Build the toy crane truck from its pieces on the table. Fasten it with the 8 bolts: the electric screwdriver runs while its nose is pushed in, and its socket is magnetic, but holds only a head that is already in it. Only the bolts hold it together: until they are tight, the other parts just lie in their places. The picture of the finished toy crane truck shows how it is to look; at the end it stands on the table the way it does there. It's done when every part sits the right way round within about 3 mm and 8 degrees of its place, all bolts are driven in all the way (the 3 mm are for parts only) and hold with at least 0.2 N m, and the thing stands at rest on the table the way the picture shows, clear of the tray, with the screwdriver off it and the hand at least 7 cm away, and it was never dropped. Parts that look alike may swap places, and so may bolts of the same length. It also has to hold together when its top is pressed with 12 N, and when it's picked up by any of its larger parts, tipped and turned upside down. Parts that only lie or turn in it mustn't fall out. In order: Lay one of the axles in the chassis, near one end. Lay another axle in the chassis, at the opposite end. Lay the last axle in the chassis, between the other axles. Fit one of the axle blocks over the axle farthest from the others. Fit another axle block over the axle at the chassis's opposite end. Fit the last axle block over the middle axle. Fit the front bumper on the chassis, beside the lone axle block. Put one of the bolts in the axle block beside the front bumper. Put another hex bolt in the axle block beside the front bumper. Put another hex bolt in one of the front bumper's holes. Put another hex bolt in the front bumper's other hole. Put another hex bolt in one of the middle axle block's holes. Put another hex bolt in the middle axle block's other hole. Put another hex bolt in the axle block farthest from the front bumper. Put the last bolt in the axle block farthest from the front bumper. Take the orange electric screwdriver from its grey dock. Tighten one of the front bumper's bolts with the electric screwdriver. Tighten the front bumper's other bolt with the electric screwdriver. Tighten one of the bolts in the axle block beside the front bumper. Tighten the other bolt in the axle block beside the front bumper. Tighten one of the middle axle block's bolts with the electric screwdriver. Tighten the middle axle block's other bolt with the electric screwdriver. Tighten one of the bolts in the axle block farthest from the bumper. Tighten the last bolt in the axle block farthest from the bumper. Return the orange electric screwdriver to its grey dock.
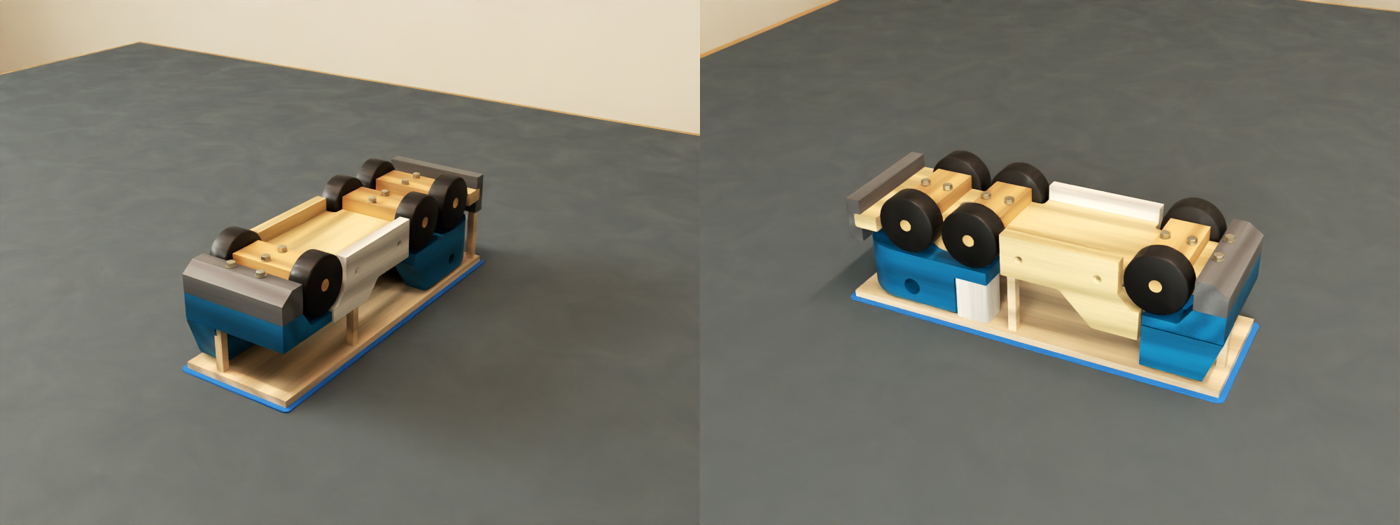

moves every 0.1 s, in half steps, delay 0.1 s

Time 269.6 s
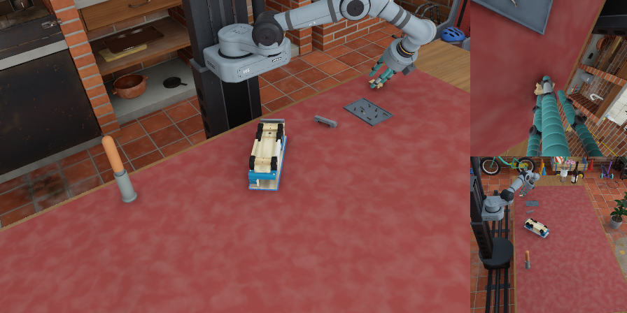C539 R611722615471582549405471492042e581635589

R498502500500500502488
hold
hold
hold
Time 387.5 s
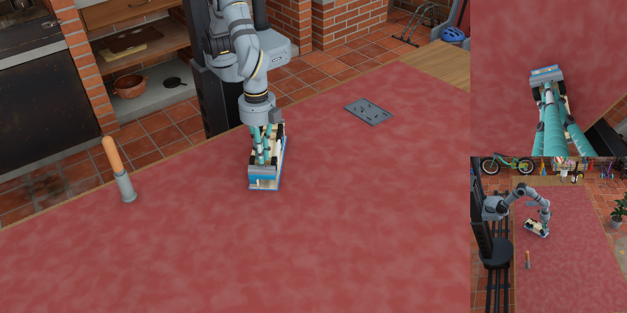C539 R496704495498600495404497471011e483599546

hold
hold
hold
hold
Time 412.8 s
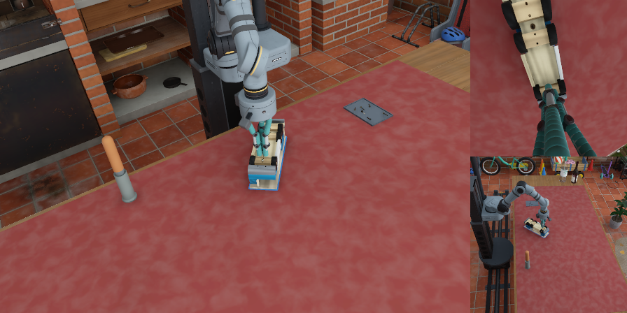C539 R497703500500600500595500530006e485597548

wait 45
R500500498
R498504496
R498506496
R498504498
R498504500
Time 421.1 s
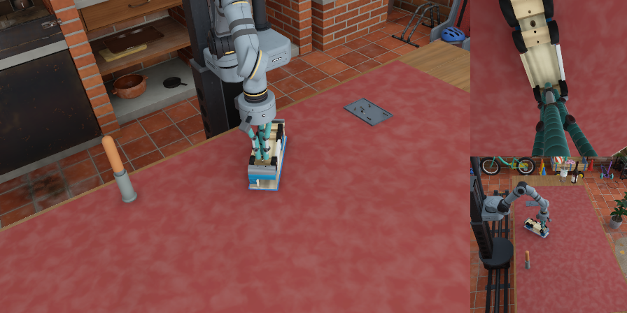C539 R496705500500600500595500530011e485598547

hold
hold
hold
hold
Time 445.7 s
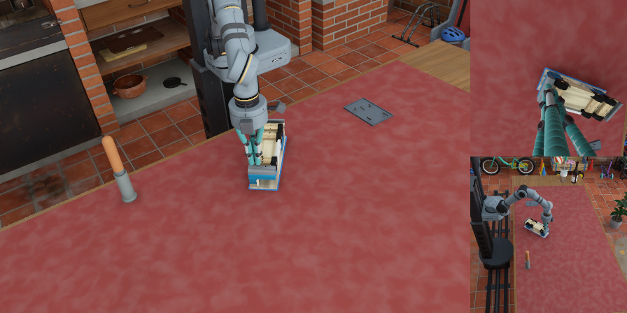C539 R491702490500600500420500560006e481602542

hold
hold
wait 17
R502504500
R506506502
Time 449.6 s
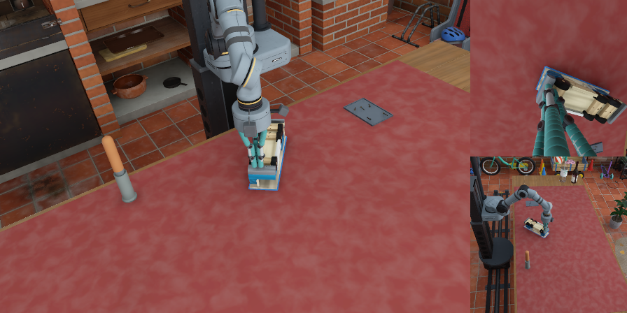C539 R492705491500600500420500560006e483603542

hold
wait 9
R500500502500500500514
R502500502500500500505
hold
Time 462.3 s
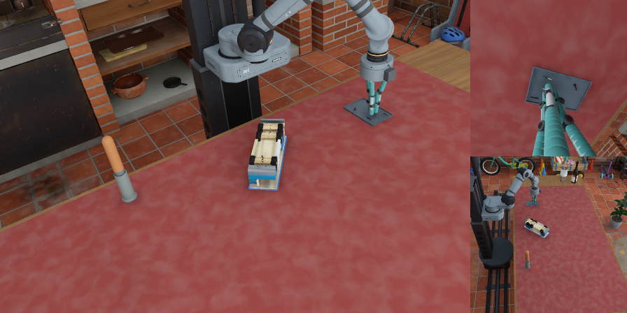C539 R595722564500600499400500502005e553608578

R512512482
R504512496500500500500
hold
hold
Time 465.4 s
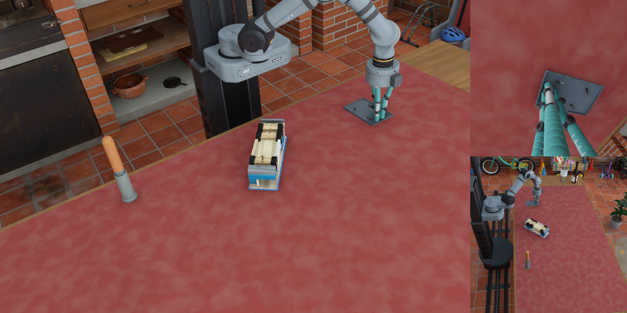C539 R598725560500600499400500501015e556612575

R504500496
R502496496
R502494498
R502492498
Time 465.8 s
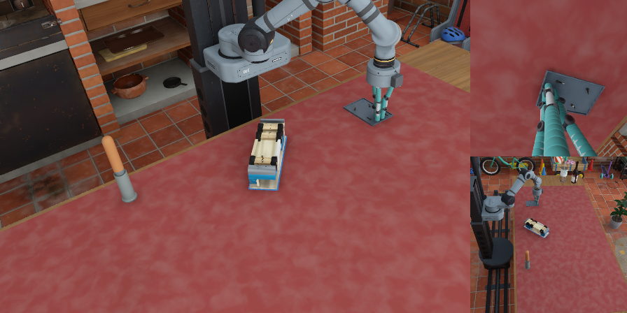C539 R598725559500600499400500502008e556612574

R502492498
R502492496
R502494496
R502500494
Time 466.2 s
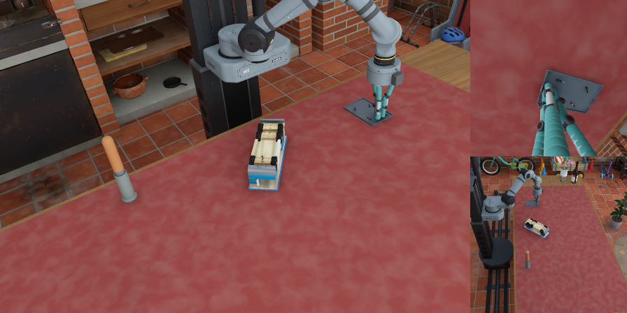C539 R599723559500600499400500501008e556611574

R504502494
R504502492
R504502492
R504502492
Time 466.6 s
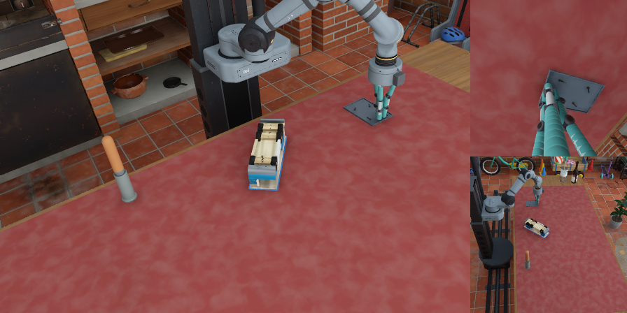C539 R599723558500600499400500501008e556612574

R504500494
R502498496
hold
R500498498
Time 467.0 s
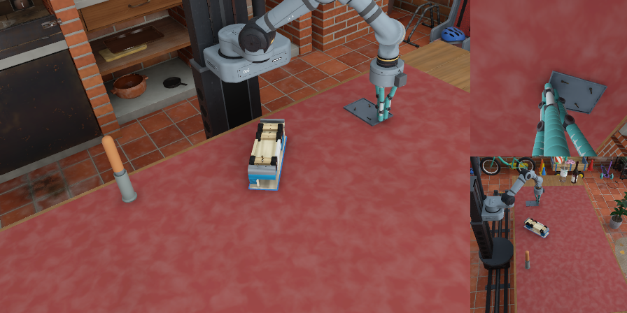C539 R600723556500600499400500501008e557612573

R500498498500500500492
hold
hold
hold
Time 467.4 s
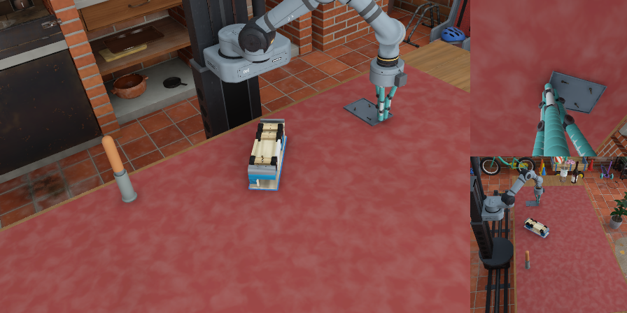C539 R600722556500600499400500501007e556612573

hold
hold
hold
R500492504
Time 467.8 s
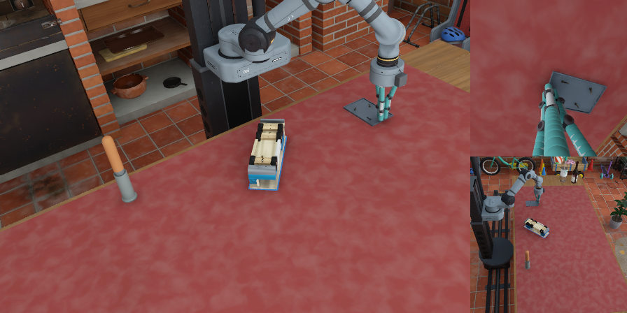C539 R600722556500600499400500501006e556612573

R496482506
R492480512
R492484514
R494492510
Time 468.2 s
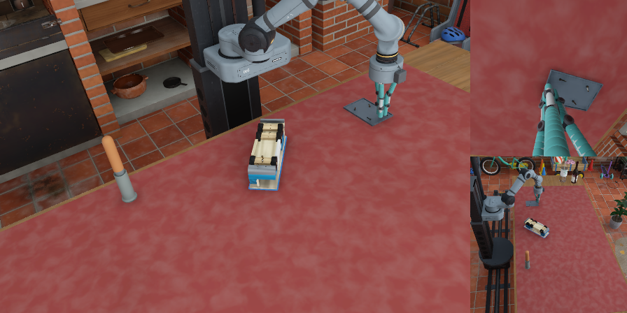C539 R599719557500600499400500501006e555610574

hold
R500500500
hold
hold
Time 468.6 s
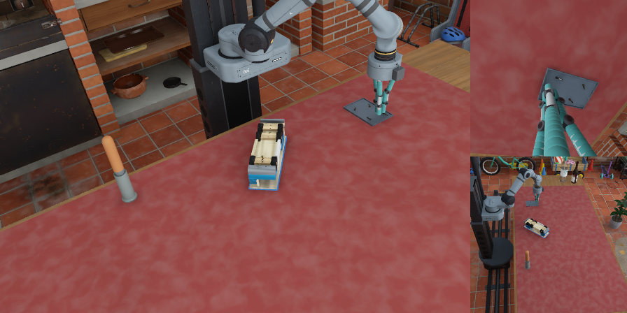C539 R599718558500600499400500501006e554609575

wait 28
R498500500
R486496490500492500500
R468492477500484500500
R445488461502478500500
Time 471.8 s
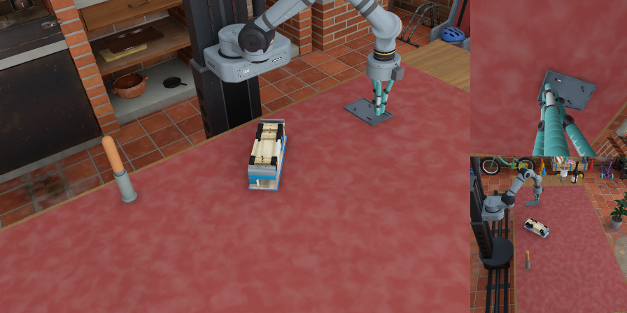C539 R597718557500600499400500497006e553608574

R431484451502472500500
R423482447500468500500
R419482449500466502500
R417482448500466502500
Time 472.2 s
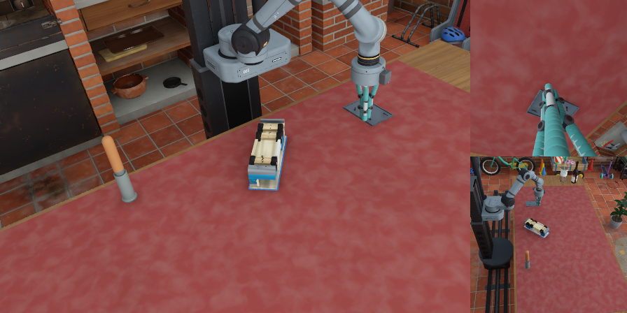C539 R581714546501600499403501475006e542603569

R417482446500468502500
R419482443500468502500
R423482443500466502500
R421482443500466502500
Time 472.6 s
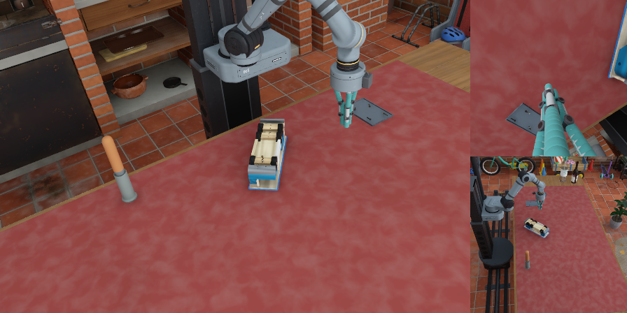C539 R563710534501600499413500452006e528599563

R417482442500466500500
R417484444500468500500
R421484445500468502500
R423482447500466502500
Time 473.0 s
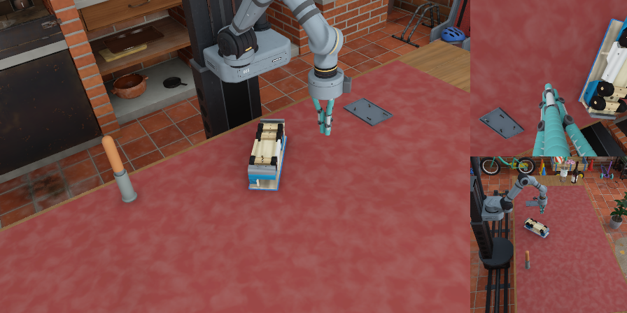C539 R545706522501600500427500431006e515597558

R423482445500466502500
R421484445500466500500
R419484443500466500500
R419482445500466500500
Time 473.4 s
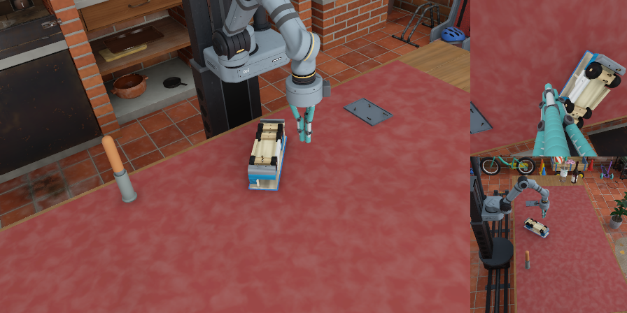C539 R528702510501600500448500415006e503597553

R423482447500466500500
R423482447498466502500
R421482445498468502500
R425488447498470500500
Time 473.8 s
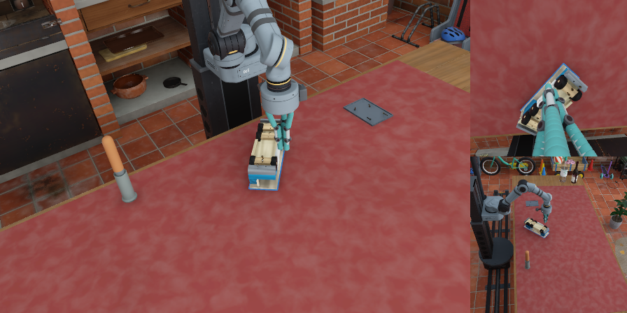C539 R510698498500600500471500404006e493598548

R433498453500472500500
R455516469500480500500
R484532486
R498526498
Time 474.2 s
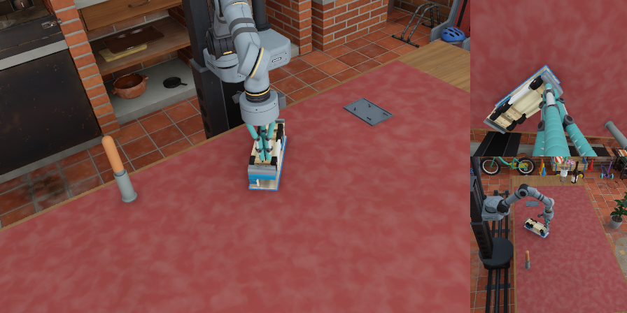C539 R498699489501600501488501401006e485602542

R502510502498500502500
hold
hold
hold
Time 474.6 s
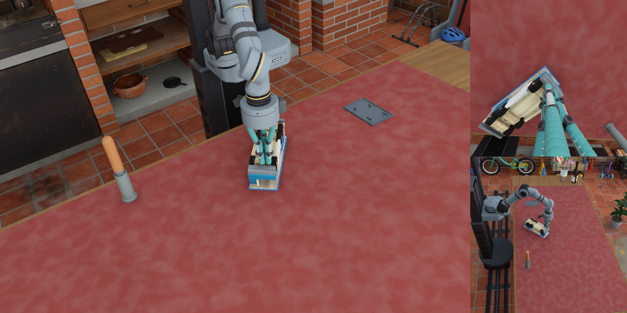C539 R498702490500600500488500401006e486603542

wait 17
R500502500
R500504500
R500506498
R500508498
R500506498
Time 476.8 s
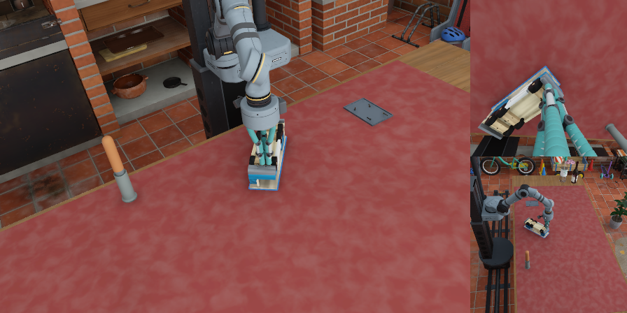C539 R498703490500600500488500401006e486603541

R500504500
R500504500
R500504500
R500504500
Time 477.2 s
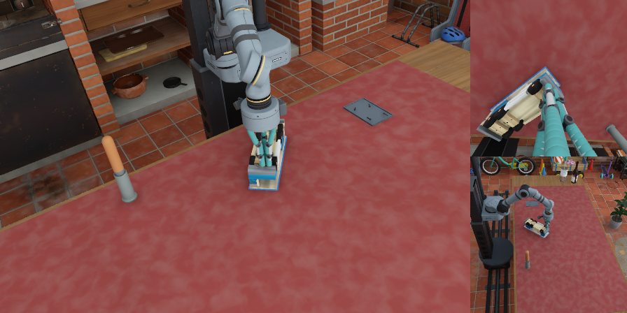C539 R498704489500600500488500401006e486604541

R500500500
hold
hold
hold
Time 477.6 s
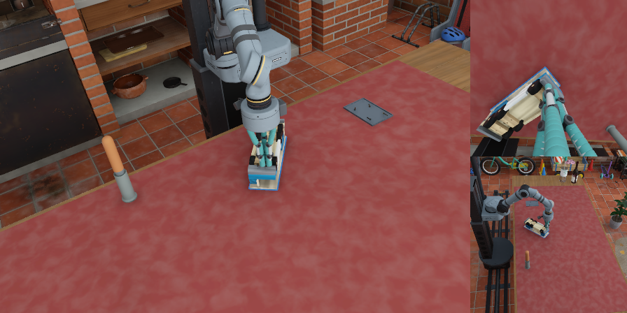C539 R498704489500600500488500401006e486604541

hold
hold
hold
hold
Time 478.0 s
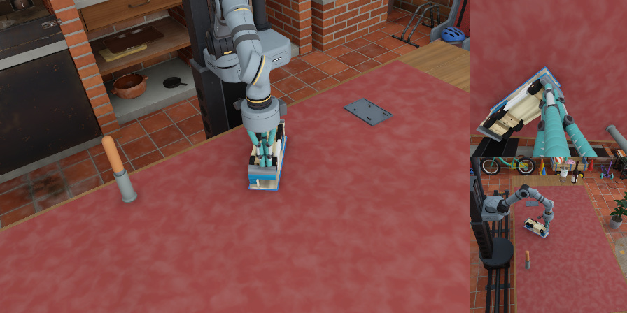C539 R498704489500600500488500401006e486604541

hold
hold
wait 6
R500502502
hold
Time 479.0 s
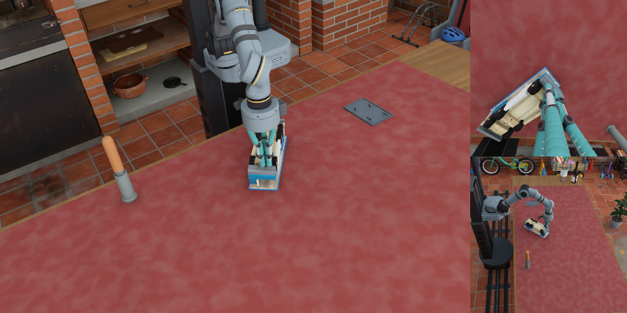C539 R498704489500600500488500401006e486604541

R500502504
hold
R500500500
R498502500
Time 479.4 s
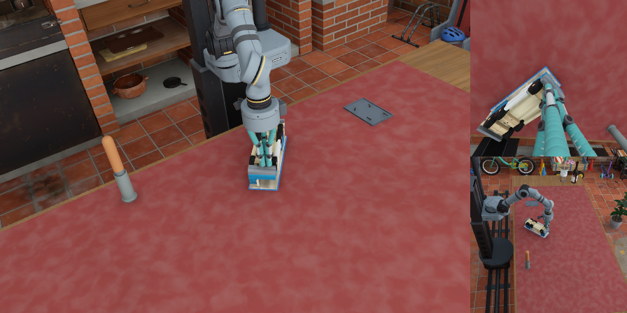C539 R498704490500600500488500401006e486603541

hold
R500504498
R502504500
R502504500
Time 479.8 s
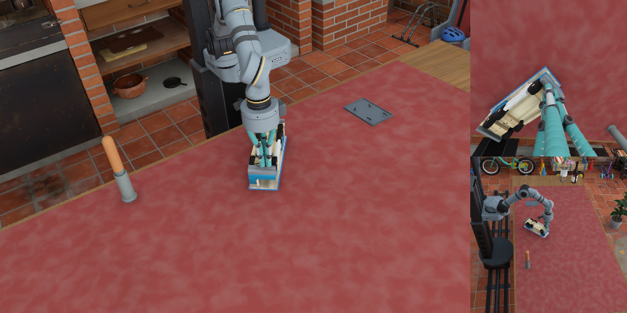C539 R498705490500600500488500401006e486604541

hold
hold
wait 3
R500500500500500500514
R500500500500500500505
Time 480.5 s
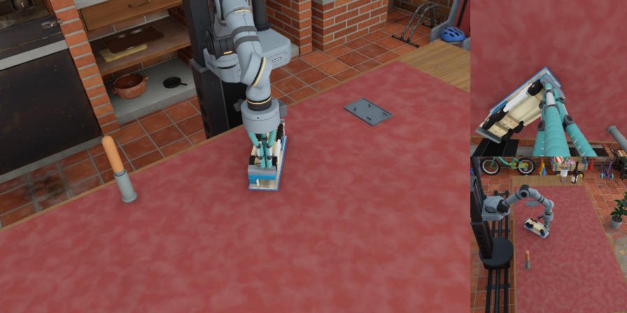C539 R498705490500600500488500401006e486604541

hold
hold
hold
hold
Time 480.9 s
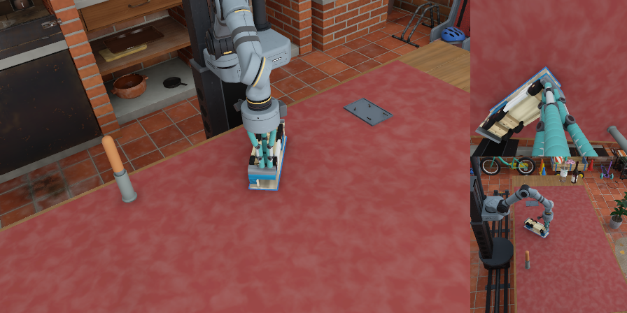C539 R498705490500600500488500401011e486604541

hold
hold
hold
hold
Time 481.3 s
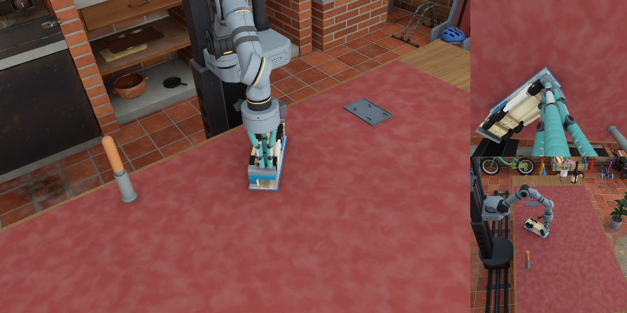C539 R498705490500600500488500401011e486604541

hold
hold
hold
hold
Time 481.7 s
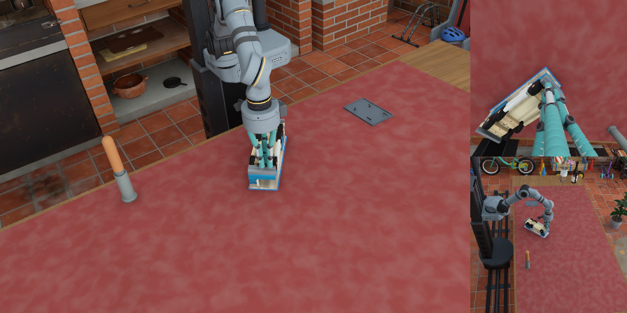C539 R498705490500600500488500401011e486604541

hold
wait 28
R500498500
R500480502
R504458506
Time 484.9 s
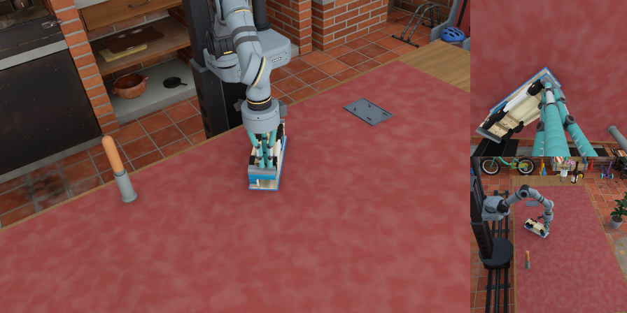C539 R498705490500600500488500401011e486604541

R530456523500510500500
R561470543500522500500
R579486555500530500500
R585496558502534500500
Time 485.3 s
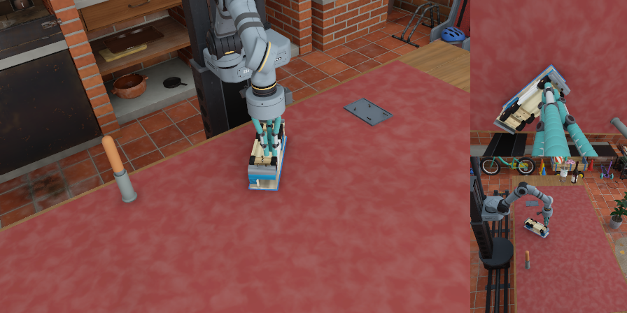C539 R505697495500600499480499402011e489599546

R583500558502534500500
R581500559502534500500
R583500556500536500500
R585500554500536500500
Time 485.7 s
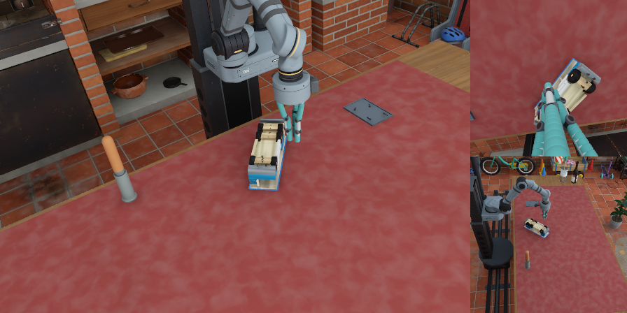C539 R523696508500600499456500410011e499595554

R583502554502534500500
R581502555502534498500
R581500555500536498500
R583498554500536500500
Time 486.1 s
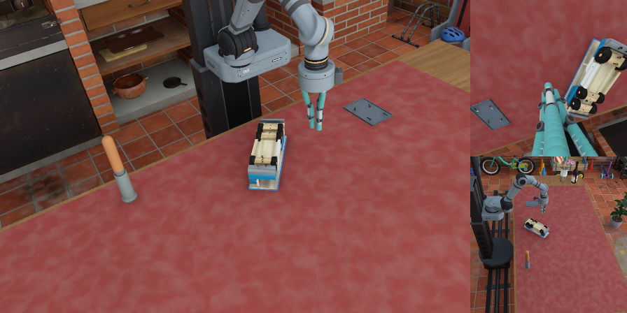C539 R542697520500600500434500425011e510593560

R583498558502534500500
R583500560502534500500
R581500559500536498500
R581502557500536498500
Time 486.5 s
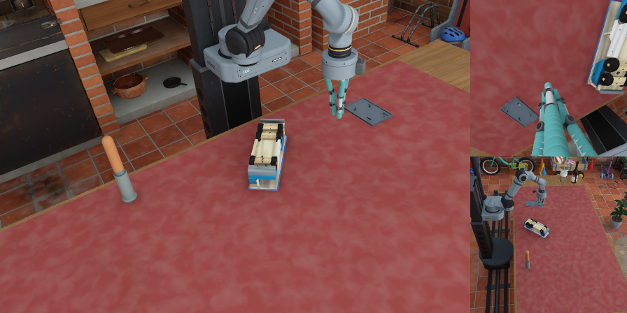C539 R560697532500600500416500446011e521593566

R581506555500534500500
R581508553500532500500
R581514553500532498500
R579522553500530498500
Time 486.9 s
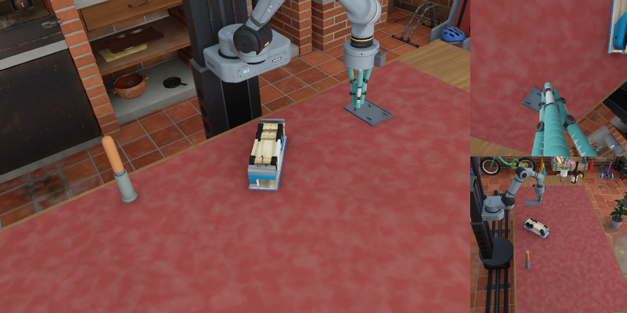C539 R578698545500600500405499469011e534595571

R573538551500524498500
R565554547500518498500
R551570537500512498500e552542505
R537580527
